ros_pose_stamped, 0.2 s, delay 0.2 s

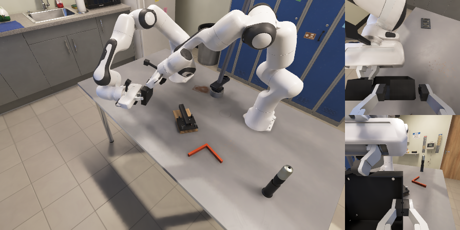R 570 -148 190, -50 86 8, 86 50 0, 1. L 479 -177 249, 35 -63 -69, -87 -49 0, 54. Camera 1023 556 841, -51 -51 -69, -72 69 2
right_pose: {position: {x: 0.5702, y: -0.1482, z: 0.1897}, orientation: {x: -0.337, y: -0.587, z: -0.367, w: 0.638}}
right_gripper: {position: 0.0013}
left_pose: {position: {x: 0.4793, y: -0.1767, z: 0.2485}, orientation: {x: 0.793, y: -0.463, z: 0.341, w: 0.201}}
left_gripper: {position: 0.0538}

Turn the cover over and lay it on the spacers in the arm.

right_pose: {position: {x: 0.5702, y: -0.1482, z: 0.1902}, orientation: {x: -0.338, y: -0.586, z: -0.366, w: 0.639}}
right_gripper: {position: 0.0000}
left_pose: {position: {x: 0.4793, y: -0.1779, z: 0.2444}, orientation: {x: 0.793, y: -0.463, z: 0.340, w: 0.201}}
